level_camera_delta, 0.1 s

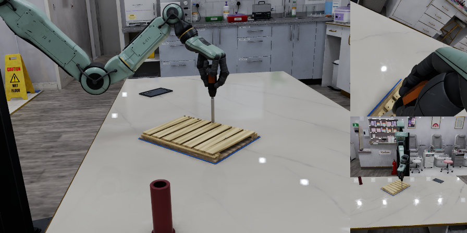R 116 275 1179, 3 100 -1, 88 -3 -48, 18, tips 20 36 148, 31 71 150, 9 76 149, -13 52 68. Base. Camera 445, -2 32 95, 100 5 0

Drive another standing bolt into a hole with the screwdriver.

R500505500500500500485t504538484i497482492m498478489 B500500500
